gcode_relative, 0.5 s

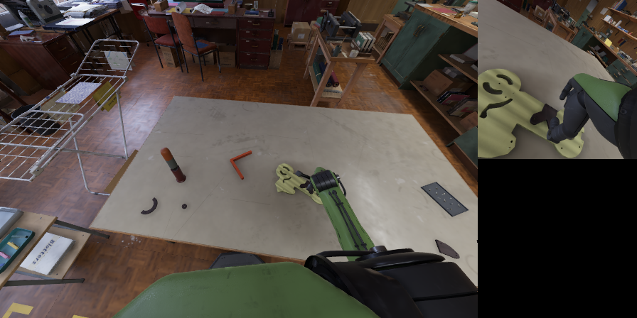R 441 -376 804, 3 -2 -100, 72 -69 4, 27, tips 16 18 107, 16 76 107, 6 44 74, -10 40 66. Base. Head -5 54. Camera 123 -6 1470, 59 -5 -81, -9 -100 0

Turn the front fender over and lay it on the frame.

G91 G1 X0.5 Y0.3 Z4.8 A0.0 B-0.5 C0.3 S27.2
